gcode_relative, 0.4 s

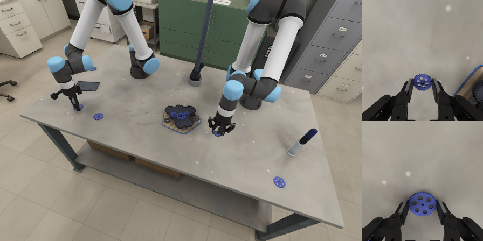R 540 -591 21, 0 -1 -100, -67 -74 1, 55. L 476 251 91, -1 2 -100, 2 -100 -2, 39. Camera 1088 195 796, -65 -16 -75, -32 95 7

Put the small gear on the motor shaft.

T1 G91 G1 X0.0 Y0.0 Z0.0 A0.0 B0.0 C0.0 S53.1
T2 G91 G1 X-7.8 Y-92.3 Z0.4 A0.0 B-0.4 C26.8 S32.3
